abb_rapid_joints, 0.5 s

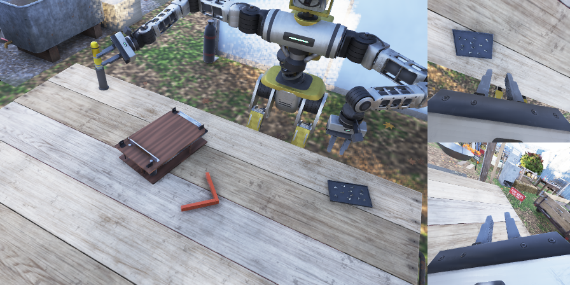R joints 87 103 -101 95 9 -21 48, 446 -677 259, 83 -48 -27, -25 -77 59, 26. L joints 88 62 -86 114 -90 92 62, 400 260 181, 1 0 -100, 17 -98 0, 29. Torso joints 391. Base. Camera 1273 182 921, -66 -28 -70, -44 90 6
T_ROB_R: MoveAbsJ [87.2,103.4,-100.8,95.0,9.3,-21.0,48.1], vmax, fine, tool0;
T_ROB_R: g_MoveTo 25.9;
T_ROB_L: MoveAbsJ [87.7,62.1,-86.4,114.3,-90.3,91.6,62.1], vmax, fine, tool0;
T_ROB_L: g_MoveTo 29.4;
Set_torso [391.3];
Set_base [0.0,0.0,0.0];

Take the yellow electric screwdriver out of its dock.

T_ROB_R: MoveAbsJ [96.5,108.6,-110.8,92.7,31.2,-43.3,68.1], vmax, fine, tool0;
T_ROB_L: MoveAbsJ [88.4,62.1,-88.0,114.2,-90.4,90.7,62.1], vmax, fine, tool0;
Set_torso [395.3];
